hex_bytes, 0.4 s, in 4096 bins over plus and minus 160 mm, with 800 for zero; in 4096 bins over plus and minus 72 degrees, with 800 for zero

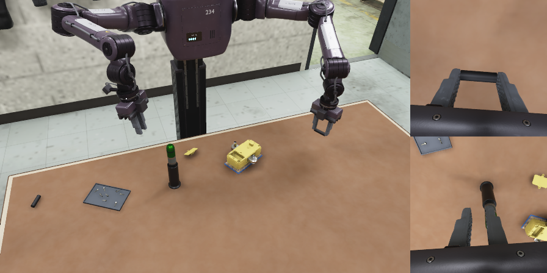R -222 703 866, 16 98 -6, 38 0 93, 18. L 473 873 1060, 0 100 1, 69 1 -72, 48. Base. Camera 1736, -1 65 76, 100 1 0

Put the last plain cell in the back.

80B7F8802800800800D687F87FD7FC800800800A1D7FF1F67FF
